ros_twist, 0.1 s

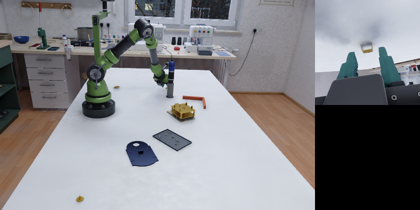R 384 338 35, 38 60 -70, -84 54 1, 39. Camera 222 -1189 571, 7 91 -41, 100 -5 4

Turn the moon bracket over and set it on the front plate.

twist: {linear: {x: 0.021, y: 0.030, z: -0.031}, angular: {x: 0.02, y: -0.03, z: -0.04}}
gripper: {position: 0.037}
